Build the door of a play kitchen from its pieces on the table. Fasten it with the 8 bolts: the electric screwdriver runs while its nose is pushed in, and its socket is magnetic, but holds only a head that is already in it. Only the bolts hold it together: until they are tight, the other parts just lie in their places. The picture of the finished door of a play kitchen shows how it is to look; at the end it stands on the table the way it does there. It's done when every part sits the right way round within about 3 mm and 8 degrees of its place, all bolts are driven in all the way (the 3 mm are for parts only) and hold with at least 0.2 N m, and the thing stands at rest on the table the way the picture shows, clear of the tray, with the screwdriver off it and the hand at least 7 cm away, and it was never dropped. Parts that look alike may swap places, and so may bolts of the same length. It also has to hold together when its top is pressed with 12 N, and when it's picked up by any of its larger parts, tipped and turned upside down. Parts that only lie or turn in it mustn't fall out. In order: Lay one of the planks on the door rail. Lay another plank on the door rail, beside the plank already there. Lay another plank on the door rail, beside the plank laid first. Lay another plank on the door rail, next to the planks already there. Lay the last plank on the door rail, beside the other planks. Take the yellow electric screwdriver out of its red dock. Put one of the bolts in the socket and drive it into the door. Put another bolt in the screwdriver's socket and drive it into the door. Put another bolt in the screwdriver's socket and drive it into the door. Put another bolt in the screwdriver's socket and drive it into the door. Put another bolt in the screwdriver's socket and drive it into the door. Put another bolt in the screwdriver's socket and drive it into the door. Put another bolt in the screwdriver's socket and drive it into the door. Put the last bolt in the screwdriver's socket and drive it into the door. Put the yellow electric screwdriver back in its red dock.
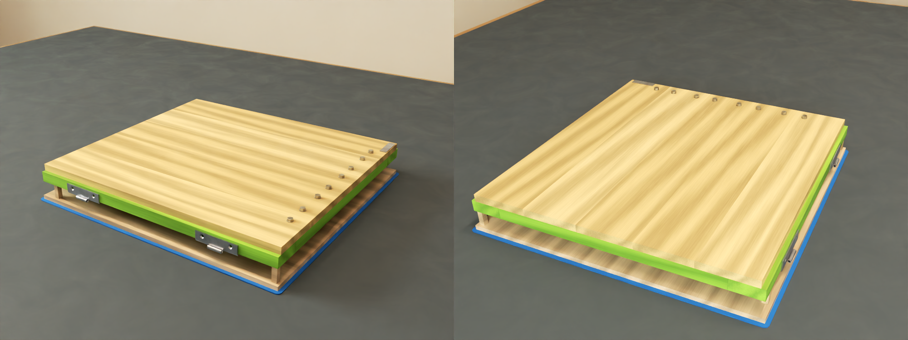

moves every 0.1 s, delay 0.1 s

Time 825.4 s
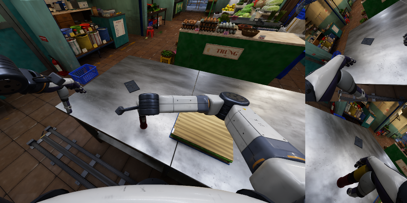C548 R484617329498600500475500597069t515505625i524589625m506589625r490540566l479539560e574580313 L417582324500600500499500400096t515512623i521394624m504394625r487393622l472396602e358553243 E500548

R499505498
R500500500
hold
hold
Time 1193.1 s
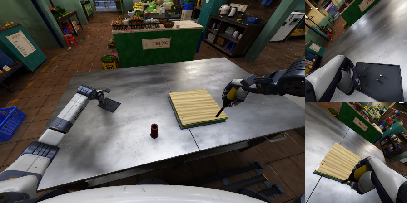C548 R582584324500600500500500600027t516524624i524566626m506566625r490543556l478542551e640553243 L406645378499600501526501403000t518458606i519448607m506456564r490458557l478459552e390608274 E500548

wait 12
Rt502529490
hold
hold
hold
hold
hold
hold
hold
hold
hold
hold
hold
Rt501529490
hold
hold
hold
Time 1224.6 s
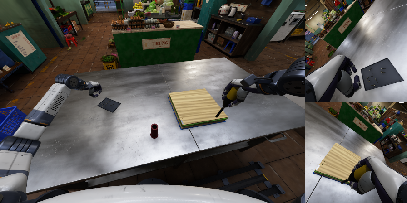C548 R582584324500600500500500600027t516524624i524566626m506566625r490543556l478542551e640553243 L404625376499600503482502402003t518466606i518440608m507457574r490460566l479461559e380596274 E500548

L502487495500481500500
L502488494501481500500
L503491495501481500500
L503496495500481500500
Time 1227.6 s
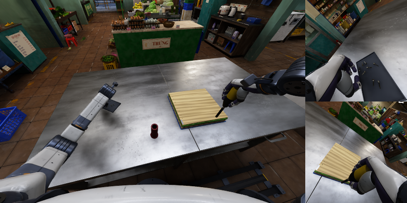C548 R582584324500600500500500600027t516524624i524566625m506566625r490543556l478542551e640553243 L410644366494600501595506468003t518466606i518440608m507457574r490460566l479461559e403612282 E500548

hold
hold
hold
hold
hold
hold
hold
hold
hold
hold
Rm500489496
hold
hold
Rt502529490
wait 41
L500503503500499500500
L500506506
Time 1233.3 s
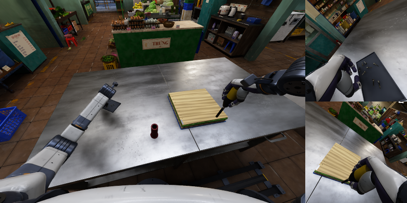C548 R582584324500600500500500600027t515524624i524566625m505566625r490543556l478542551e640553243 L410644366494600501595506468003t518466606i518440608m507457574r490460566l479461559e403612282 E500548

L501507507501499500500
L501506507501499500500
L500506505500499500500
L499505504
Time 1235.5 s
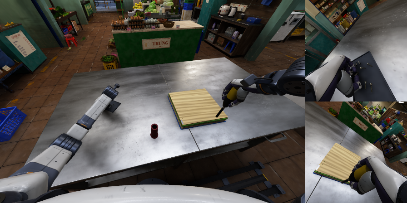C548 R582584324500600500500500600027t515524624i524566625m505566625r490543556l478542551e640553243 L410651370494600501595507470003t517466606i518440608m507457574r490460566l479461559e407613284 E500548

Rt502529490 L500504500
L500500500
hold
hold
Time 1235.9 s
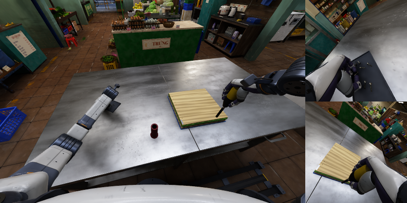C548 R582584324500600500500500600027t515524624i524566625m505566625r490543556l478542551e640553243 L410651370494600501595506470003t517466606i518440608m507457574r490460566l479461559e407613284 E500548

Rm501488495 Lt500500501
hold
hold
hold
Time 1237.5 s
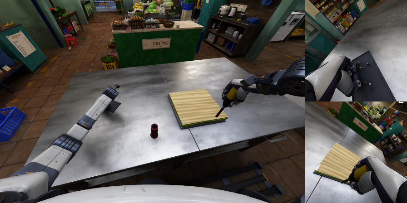C548 R582584324500600500500500600027t515524624i524566625m506566625r490543556l478542551e640553243 L410652370494600502595507470000t518462604i519444606m507457569r490460561l479461556e407613284 E500548

Rt503529490 Li500501501m500500497l500500498
Lm500500497r500499498l500499498
Lt500499501m500499498
Li500501500r500499499
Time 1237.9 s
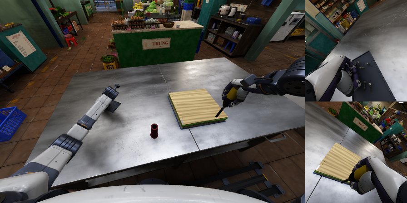C548 R582584324500600500500500600027t515524624i524566625m506566625r490543556l478542551e640553243 L410651370494600502595507470000t518461604i519445606m507456565r490459559l479460553e407613284 E500548

L500503499500500500500i500502500m500499499r499499499l500499499
Lt500499500
L500501500r500499499
L500500500r500499499
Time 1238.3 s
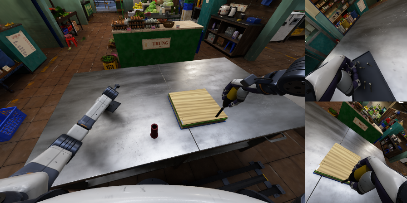C548 R582584324500600500500500600027t515524624i524566625m506566625r490543556l478542551e640553243 L410651370493600502595507470000t518460604i519446606m507455564r490459558l479459552e407613284 E500548

L500498500t500499500
L500496500t500498500i500502500
L500493500
L500492500
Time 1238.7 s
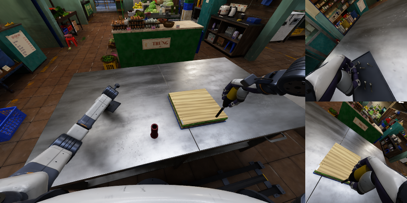C548 R582584324500600500500500600027t515524624i524566625m506566625r490543556l478542551e640553242 L410650370494600502595507470000t518460605i519446607m507455564r490458557l479459552e407613284 E500548

L499488500t500498499i500503499
Rt503529490 L499485499
L500488499
L500495500t501497499
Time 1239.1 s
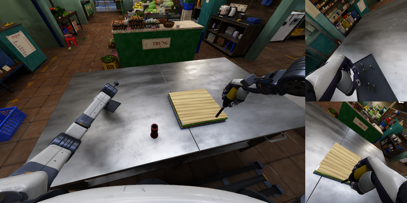C548 R582584324500600500500500600027t516524624i524566625m506566625r490543556l478542551e640553243 L410645370494600502595507470000t517460605i519447607m507455564r490458557l479459552e406612284 E500548

hold
hold
hold
Li501503498
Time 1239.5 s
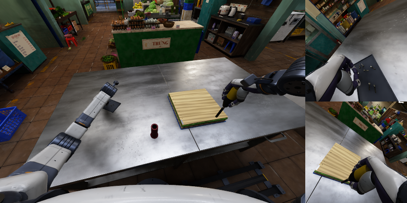C548 R582584324500600500500500600027t516524624i524566625m506566625r490543556l478542551e640553243 L410645370494600502595507470000t518460606i519447607m507455564r490458557l479459552e406612285 E500548

hold
hold
hold
Lt500497499
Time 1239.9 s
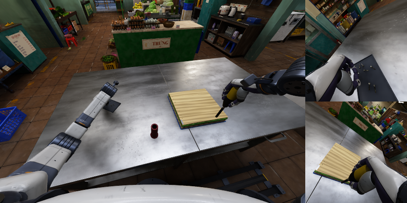C548 R582584324500600500500500600027t516524624i524566625m506566625r490543556l478542551e640553243 L410645370494600502595507470000t518460606i519447607m507455564r490458557l479459552e406612285 E500548

Rt504529490
hold
hold
hold
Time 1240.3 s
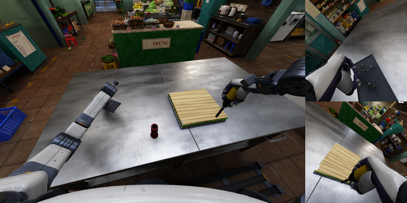C548 R582584324500600500500500600027t516524624i524566625m506566625r490543556l478542551e640553243 L410645370494600502595507470000t518459606i519447607m507455564r490458557l479459552e406612285 E500548

hold
Rt502529490
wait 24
Lt500497498
hold
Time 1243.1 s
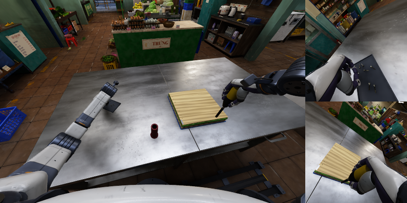C548 R582584324500600500500500600027t516524624i524566625m506566625r490543556l478542551e640553243 L410645370494600502595507470000t518459606i519447607m507455564r490458557l479459552e406612285 E500548

hold
hold
hold
hold
hold
hold
hold
hold
hold
hold
hold
hold
hold
hold
hold
hold
hold
hold
hold
hold
hold
hold
hold
hold
hold
hold
Rt502529490
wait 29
R497499501500500501500 L501493500
R493499502501501503500 L501483499
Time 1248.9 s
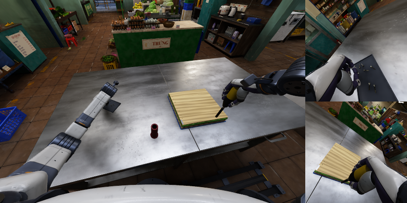C548 R581584324499600500500500600027t516524624i524566625m506566625r490543556l478542551e640554243 L410645370493600502595507470000t518460606i519447607m507455564r490458557l479459552e406612285 E500548

R488500505501501504500 L506478499502504499500
R484500507502501505500 L514480498504509496500
R480500509502501507500 L519484498506513494500
R478500509502502508500 L521489498506515494500
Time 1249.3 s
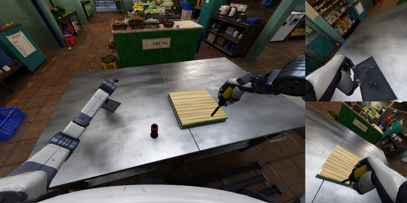C548 R577584327494600501501499600027t516524624i524566625m506566625r490543556l478542551e639555246 L413637369496600505593506464000t518460606i519447607m507455564r490458557l479459552e404611284 E500548

R478501509502502508500 L522492498506515494500e490503488
R478501510502502507500 L523494498507515493500
R478501510502502507500 L523495498507515493500
R477500509503502508500 L524497497507516493500
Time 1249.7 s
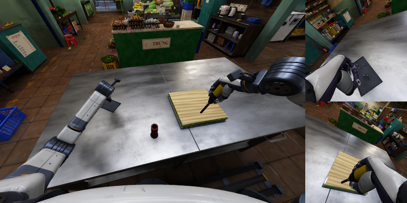C548 R566585331482598505504496600027t516524624i524566625m506566625r490543556l478542551e637559255 L424633369509598515582501443000t518460606i519447607m507455564r490458557l479459552e400613278 E500548

R477500509503502508500 L523496497507516493500
R477500509503501508500 L522495496507515493500
R477501509502501508500 L522495497506515493500
R477501509502502508500 L522496498506515493500
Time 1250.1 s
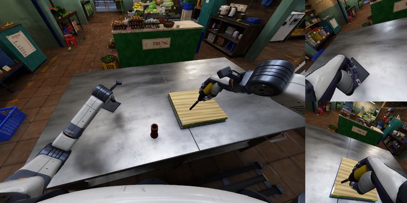C548 R556585335471595509507493599027t516524624i524566625m506566625r490543556l478542551e635563262 L435631368522595521568501426000t518460606i519447607m507455564r490458557l479459552e398615273 E500548

R477501509502502508500 L521496498506515493500
R477501510503502508500 L522496497505515492500
R477501510503502507500 L523495497505515491500e493499492
R476500509502502507500t503529490 L523496497504516491500
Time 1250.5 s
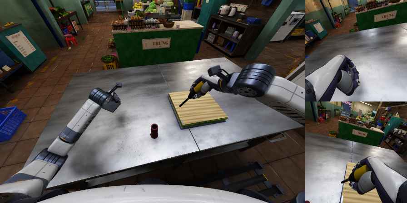C548 R546586340460591513511491599027t516524624i524566625m506566625r490543556l478542551e631568269 L445629367537590522550501413000t518460606i519447607m507455564r490458557l479459552e396616269 E500548

R476500509502502508500e490509517 L523496498503516491500
R477501510502502508500 L523496500502515491500
R478501510503502508500 L523495500501515491500
R477502510503501508500 L523496500501516491500
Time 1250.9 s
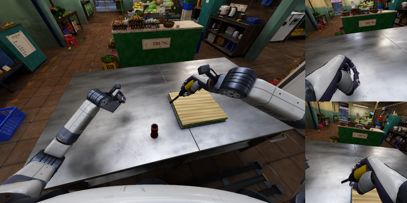C548 R535586344451586517515489598027t516524624i524566625m506566625r490543556l478542551e627573276 L455627366552584515529499404000t518460606i519447607m507455564r490458557l479459552e395615269 E500548

R477501509502501508500 L522496500500515490500
R477501508502502508500 L522495500500515490500
R477501509503502507500 L522494500500515490500
R478501509503502507500 L522495499500515491500
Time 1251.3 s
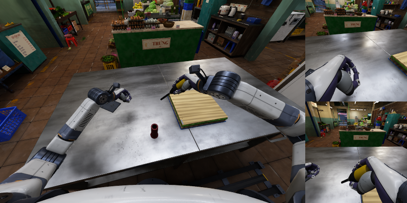C548 R525587348442579521518488598027t516524624i524566625m506566625r490543556l478542551e621579282 L465625366565576502507497400000t518459606i519447607m507455564r490458557l479459552e396614272 E500548

R478502509502502508500 L523495500500515491500
R477503509502502508500i498487496e484513512 L523496500500515490500
R477506509502501506500 L523496500500515490500
R478508509502501504500 L523496499500515491500
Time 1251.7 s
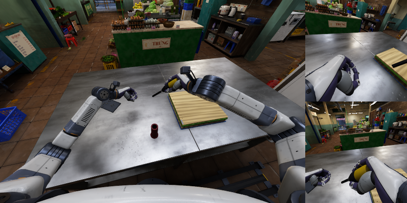C548 R516588352435572524522487597027t516524624i524566625m506566625r490543556l478542551e616584286 L474623365573568489487497401000t518459606i519447607m507455564r490458557l479459552e399614276 E500548

R482510507501501503500 L520496499500513492500
R485511505 L516496499500511493500
R489511503 L510497499500507495500
R492508502 Li500503499
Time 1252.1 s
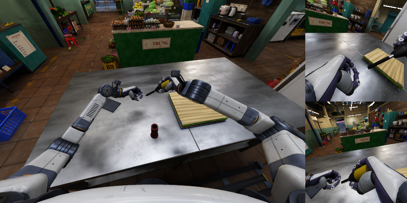C548 R507593355432569526523487596027t516524624i525566625m507566625r490543556l478542551e608590290 L483621364577558473467500406000t518459606i519447607m507455564r490458557l479459552e406615281 E500548

R495504501t504529490
R498501500
hold
hold
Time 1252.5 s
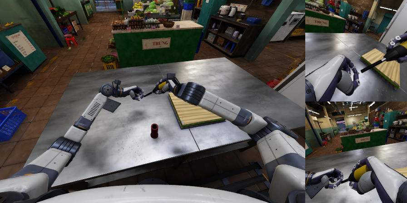C548 R506595356432569526523487596027t516524624i525566625m507566625r490543556l478542551e607591291 L484620364577557472466500406000t518460606i519447607m507455564r490458557l479459552e406615281 E500548

hold
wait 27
Ri497487496
hold
hold
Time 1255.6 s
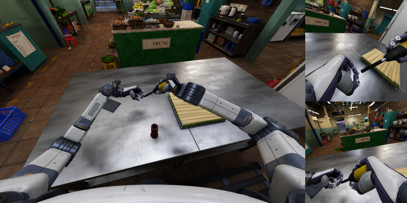C548 R506595356432569526524487596027t516524624i524566625m506566625r490543556l478542551e607591291 L484620364577557472466500406000t518460606i519447607m507455564r490458557l479459552e406615281 E500548

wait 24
Ri498487496
hold
hold
hold
Rm499488495
hold
hold
hold
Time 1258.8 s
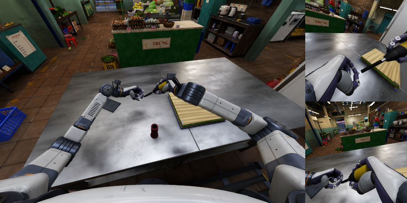C548 R506595356432569526524487596027t516524624i524566625m506566625r490543556l478542551e607591291 L484620364577557472466500406000t518460606i519447607m507455564r490458557l479459552e406615281 E500548

hold
hold
Rt503529489
hold
Rt503529490m500488496
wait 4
Rt502529490
hold
hold
hold
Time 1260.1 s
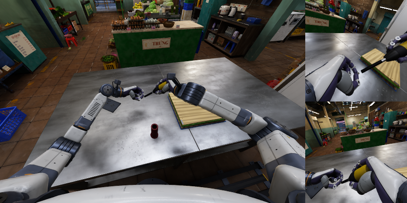C548 R506595356432569526524487596027t515524624i524566625m506566626r490543556l478542551e607591291 L484620364577557472466500406000t518460606i519447607m507455564r490458557l479459552e406615281 E500548

Rm500488495
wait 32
Li501503498
hold
hold
hold
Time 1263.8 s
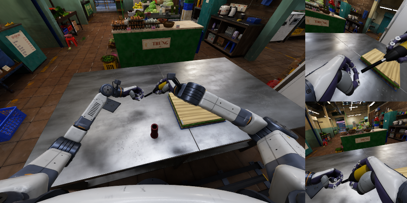C548 R506595356432569526524487596027t515524624i524566625m506566625r490543556l478542551e607591291 L484620364577557472466500406000t518460606i520447607m507455564r490458557l479459552e406615281 E500548

hold
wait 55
Lt501497498
hold
hold
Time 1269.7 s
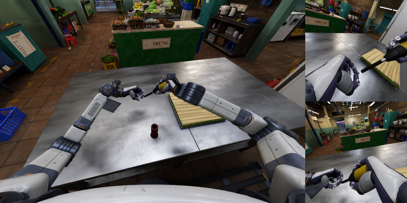C548 R506595356432569526524487596027t515524624i524566625m506566625r490543556l478542551e607591291 L484620364577557472466500406000t518460606i520447607m507455564r490458557l479459552e406615281 E500548

L500499500500499503500
L502497499499496509500
L503496498499495511500
L503497498499497507500
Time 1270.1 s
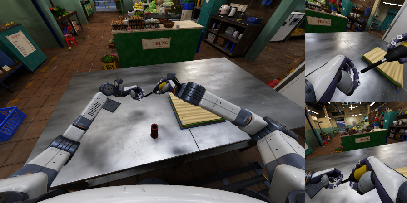C548 R506595356432569526524487596027t515524624i524566625m506566625r490543556l478542551e607591290 L484620364573563474469497405000t518460606i520447607m507455564r490458557l479459552e405614282 E500548

L502498499
L502499500
L501498500
L501498499i500502499
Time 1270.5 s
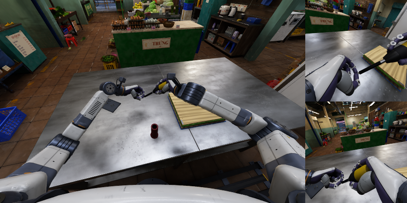C548 R506595356432569526524487596027t515524624i524566625m506566625r490543556l478542551e607591290 L485619364571566475471495404000t518460606i520447607m507455564r490458557l479459552e405612283 E500548

L501498498
L501498496
L501498496
L502498499
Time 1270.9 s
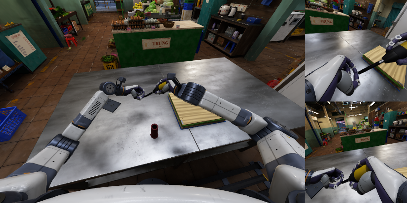C548 R506595356432569526523487596027t515524624i524566625m506566625r490543556l478542551e607591290 L485619363571566475471495404000t518460605i519446607m507455564r490458557l479459552e404612283 E500548

L504499502
L504499503i500503498
L503499503
Rm500487495 L502499500
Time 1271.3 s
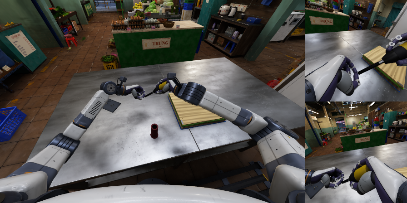C548 R506594356433569526524486596027t515524624i524566625m506566625r490543556l478542551e607591290 L486619364571566475471495404000t518460605i519447607m507455564r490458557l479459552e405612284 E500548

L501499496t501497499
L500499495
L501499496
L502499499
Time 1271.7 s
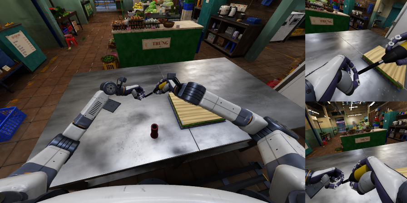C548 R506594356433569526523487596027t515524624i524565625m506566625r490543556l478542551e607591291 L486619363571566475471495404000t518459605i519446607m507455564r490458557l479459552e405612283 E500548

L503499502
L503499503
L503499502
L502499499
